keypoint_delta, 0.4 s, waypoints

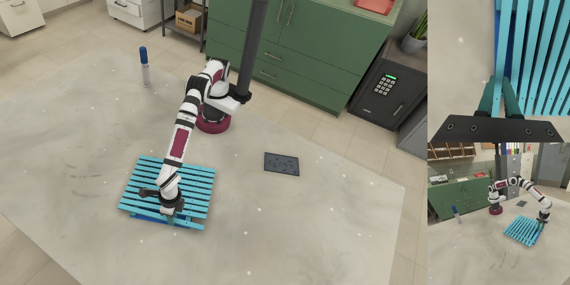R -64 874 402, 3 100 0, 23 0 97, 17. Camera 902, 7 75 65, 100 -9 0

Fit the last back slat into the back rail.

R501502503505499514498499482
